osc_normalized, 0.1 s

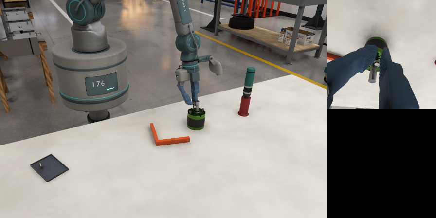R 446 306 88, 24 3 -97, 11 99 5, 10. Base. Camera 1274 -270 635, -77 40 -50, 46 89 1

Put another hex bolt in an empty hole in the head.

[-0.002, 0.001, -0.002, 0.000, 0.000, 0.000, 0.84, 0.000, 0.000, 0.000]
